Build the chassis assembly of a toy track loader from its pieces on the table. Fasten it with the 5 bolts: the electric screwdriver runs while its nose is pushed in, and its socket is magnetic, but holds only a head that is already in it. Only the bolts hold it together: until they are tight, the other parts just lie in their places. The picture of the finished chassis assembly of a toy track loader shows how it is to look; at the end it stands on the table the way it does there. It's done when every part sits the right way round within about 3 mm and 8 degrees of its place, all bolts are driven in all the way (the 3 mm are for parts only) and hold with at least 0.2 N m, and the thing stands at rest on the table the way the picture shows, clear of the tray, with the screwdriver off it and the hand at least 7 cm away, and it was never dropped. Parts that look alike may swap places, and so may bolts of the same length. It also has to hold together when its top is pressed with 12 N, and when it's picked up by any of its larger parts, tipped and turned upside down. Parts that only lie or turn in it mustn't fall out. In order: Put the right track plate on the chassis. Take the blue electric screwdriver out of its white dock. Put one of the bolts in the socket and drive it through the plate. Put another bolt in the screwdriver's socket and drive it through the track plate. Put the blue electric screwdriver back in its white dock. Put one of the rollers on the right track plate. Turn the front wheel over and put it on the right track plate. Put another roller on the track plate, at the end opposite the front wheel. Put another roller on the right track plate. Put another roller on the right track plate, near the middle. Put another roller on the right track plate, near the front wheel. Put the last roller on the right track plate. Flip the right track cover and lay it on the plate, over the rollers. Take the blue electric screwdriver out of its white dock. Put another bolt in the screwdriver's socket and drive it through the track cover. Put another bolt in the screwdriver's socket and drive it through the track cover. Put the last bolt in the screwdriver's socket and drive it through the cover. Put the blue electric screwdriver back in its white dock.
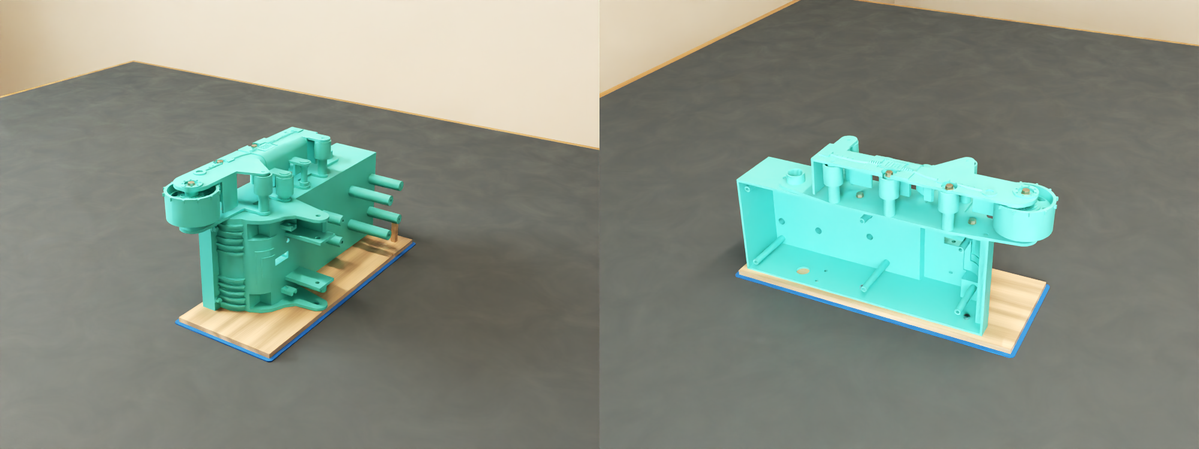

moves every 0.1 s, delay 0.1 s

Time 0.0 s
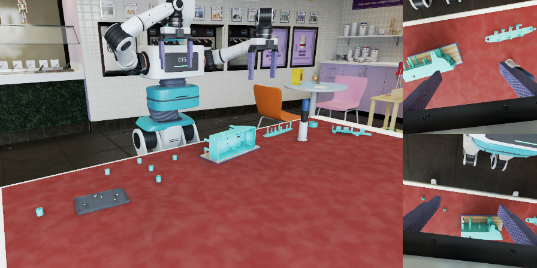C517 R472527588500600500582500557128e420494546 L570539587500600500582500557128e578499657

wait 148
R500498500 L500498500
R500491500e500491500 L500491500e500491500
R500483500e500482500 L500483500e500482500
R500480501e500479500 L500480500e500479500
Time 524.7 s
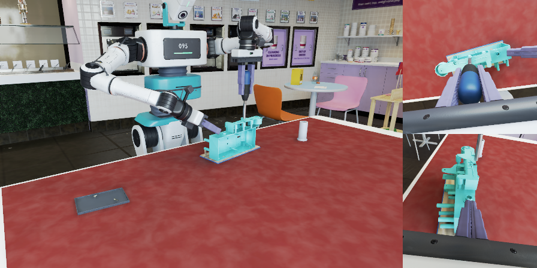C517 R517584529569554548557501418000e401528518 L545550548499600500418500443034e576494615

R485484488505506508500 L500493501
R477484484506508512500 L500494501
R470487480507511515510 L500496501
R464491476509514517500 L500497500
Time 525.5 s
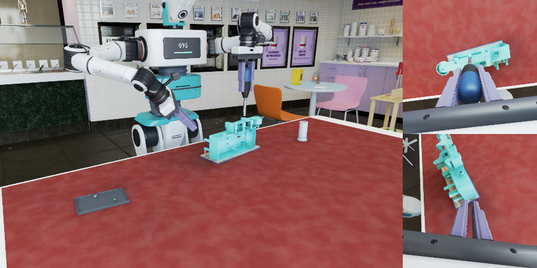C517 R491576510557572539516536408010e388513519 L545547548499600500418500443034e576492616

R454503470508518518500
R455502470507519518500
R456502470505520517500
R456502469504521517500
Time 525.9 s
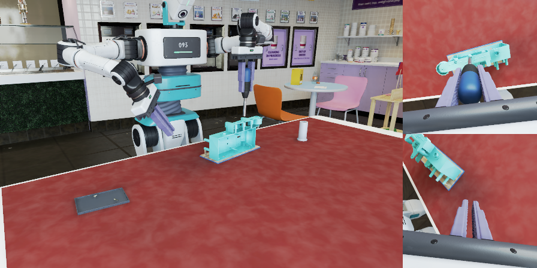C517 R471577497547583532478546414010e382508521 L545547548499600500418500443034e576492616

R456502467504521516500e496491502
R456501467504522515500 Le499502500
R456501468503522515500e498493501
R456501469502522515500 Le499502500
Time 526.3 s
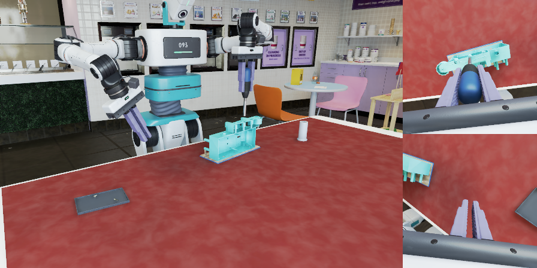C517 R451578482535591523441541430010e379506523 L545548548499600500418500443034e576492616

R456502470501523514500e500492500
R458509473500524514500 Le499502500
R463513474499523513500e503496499
R467524478499523513500
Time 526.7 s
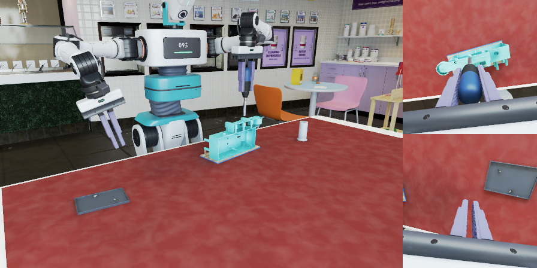C517 R433580469522596514413526458010e379504523 L545548548499600500418500443034e576492616

R474530480497524512500
R479540485497524511500
R485542488496522510500
R488539491496519508500
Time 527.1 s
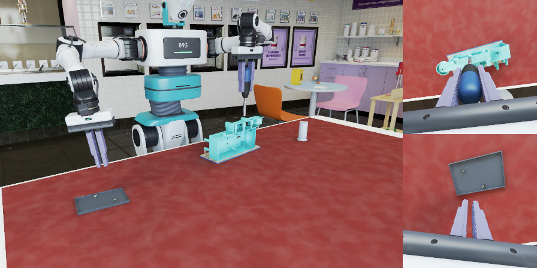C517 R422594461509599506401509492010e382506521 L545547548499600500418500443034e576492616

R490532493496515506500
R493522495497511505500
R496515497498507503500
R499507498499503501500
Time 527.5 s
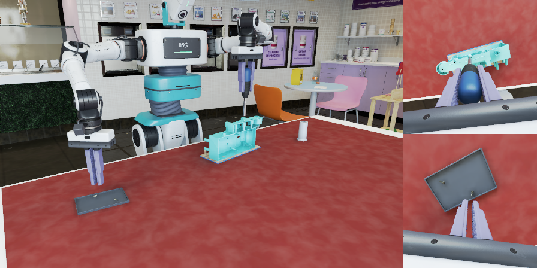C517 R418607458501600500401501513010e386510520 L545547548499600500418500443034e576492616

R499502500
hold
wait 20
R499501498
R499503495
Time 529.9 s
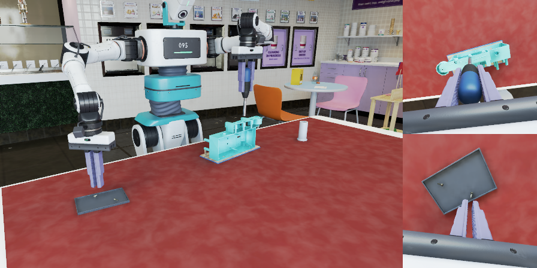C517 R418608458500600500401500514010e386511520 L545547548499600500418500443034e576492616

R499505490
R498507486
R497509486
R498509488
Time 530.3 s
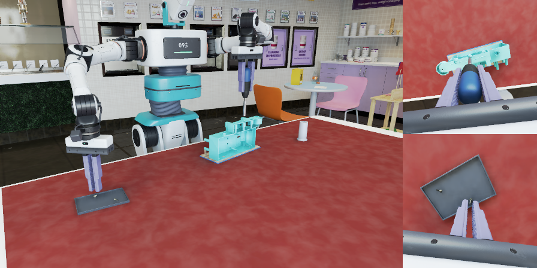C517 R417610454500600500401500514010e391513518 L545547548499600500418500443034e576492616

R499507492
R499505497
R499502499
hold
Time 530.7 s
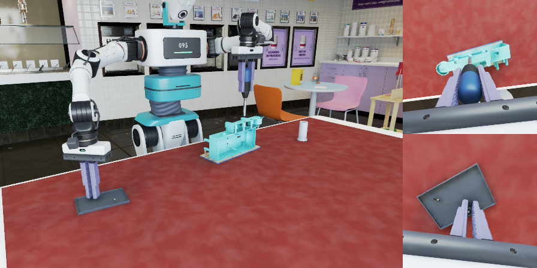C517 R416614450500600500401500514010e397517517 L545547548499600500418500443034e576492616

hold
R500500500
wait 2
R500501500
R500503500
R500503500
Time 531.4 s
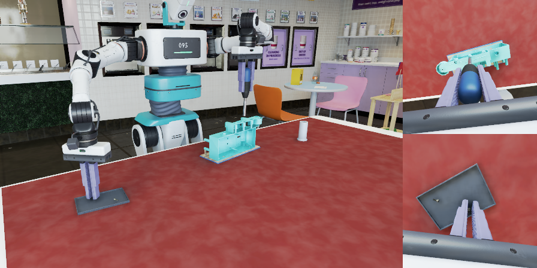C517 R416614450500600500401500514010e397518517 L545547548499600500418500443034e576492616

R500503500
R500503500
R500503500
R500504500
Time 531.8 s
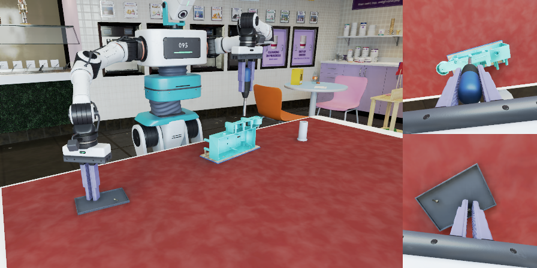C517 R416615450500600500401500514010e398518517 L545547548499600500418500443034e576492616

R500501500
hold
hold
hold
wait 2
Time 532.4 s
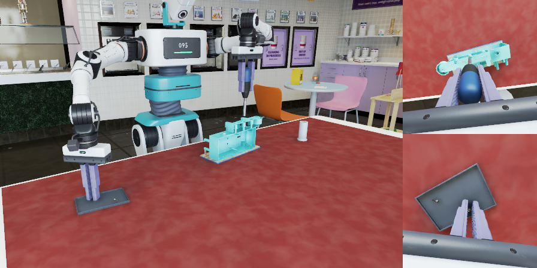C517 R416615450500600500401500514010e398518517 L545547548499600500418500443034e576492616

R500501500500500500497
hold
hold
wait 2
R500501500500500500497
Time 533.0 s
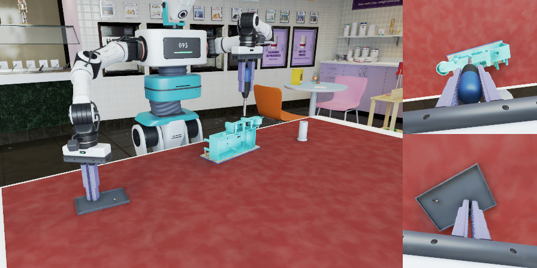C517 R416615450500600500401500514006e398518517 L545547548499600500418500443034e576492616

hold
hold
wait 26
R500500500500502500500
R500500500500504500500
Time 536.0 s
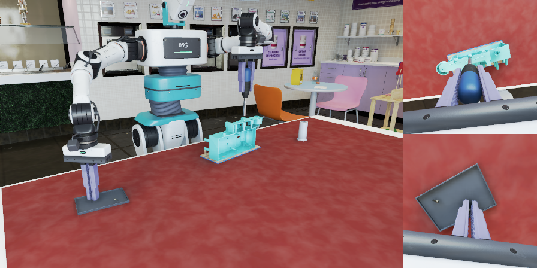C517 R416615450500600500401500515006e398518517 L545547548499600500418500443034e576492616

R501499499500511500500
R503498497500518500500
R504498496500523500500
R505499496500527501500
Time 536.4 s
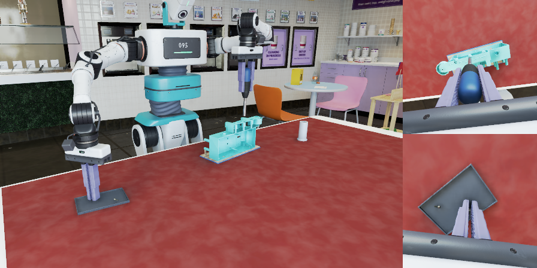C517 R417615449500600500406500535006e399518517 L545547548499600500418500443034e576492616

R504501496500526501500
R504501497499521500500
R502501498499514500500
R500501499500507500504
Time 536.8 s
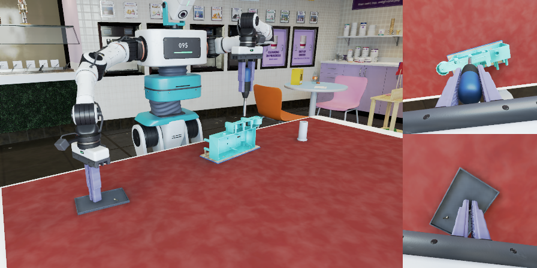C517 R419615448500600499424500565006e403520516 L545547548499600500418500443034e576492616

R501501500500503500500
R501500500500501500500
R500499500
R499498501
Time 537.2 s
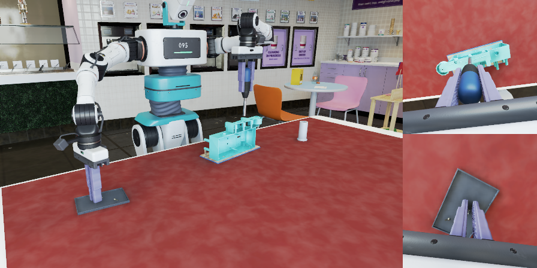C517 R419615448500600500427500569010e403520516 L545547548499600500418500443034e576492616

R501496502
R503493503
R506491506
R507490508
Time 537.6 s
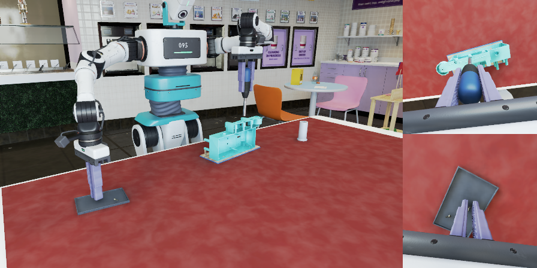C517 R420613449500600500427500569010e401518516 L545547548499600500418500443034e576492616

R508491509
R509492509
R507494508
R505496506
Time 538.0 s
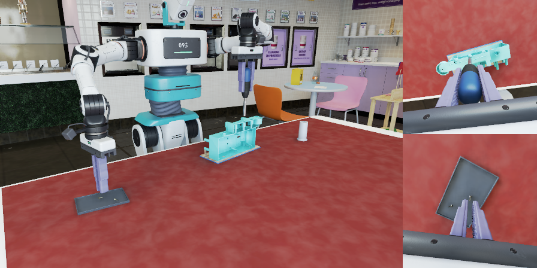C517 R424609452500600499427500569010e396513517 L545547548499600500418500443034e576492616

hold
hold
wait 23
R500501500
R499504499
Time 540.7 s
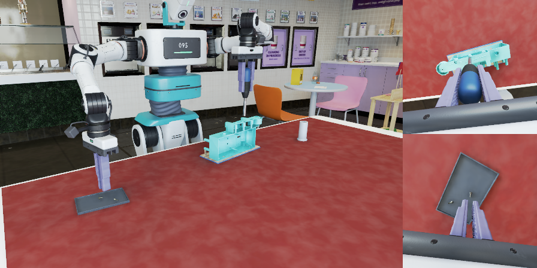C517 R425608454500600500427500569010e395512517 L545547548499600500418500443034e576492616

R499508498
R498511497
R498511498
R499508499500500499500
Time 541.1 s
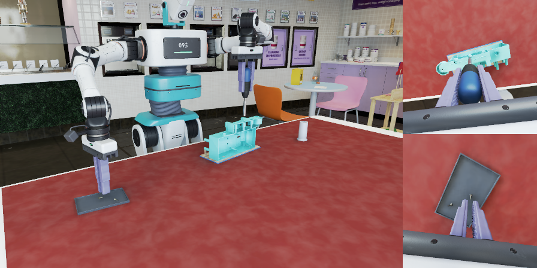C517 R424611453500600500427500569010e397515516 L545547548499600500418500443034e576492616

R500504499
hold
hold
hold
